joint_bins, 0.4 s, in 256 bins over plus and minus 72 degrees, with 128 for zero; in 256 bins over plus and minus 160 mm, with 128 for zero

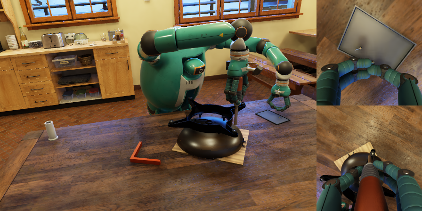R joints 113 63 -80 75 105 -93 127, 578 -240 280, 1 3 -100, 1 -100 -3, 18, tips 0 -18 146, 12 16 146, -12 18 146. L joints 74 62 -65 93 -100 79 -123, 514 257 34, 0 -2 -100, -98 -18 1, 0, tips 0 6 128, 12 -4 130, -12 -5 129. Torso joints 445. Base. Camera 1001 -917 614, -73 55 -41, 63 77 -8

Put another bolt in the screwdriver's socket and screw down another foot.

122 135 138 145 140 139 133 6 128 127 128 128 128 129 128 128 128 124 135 138 138 141 123 142 0 128 128 128 128 128 128 128 128 128 128 128 128 128
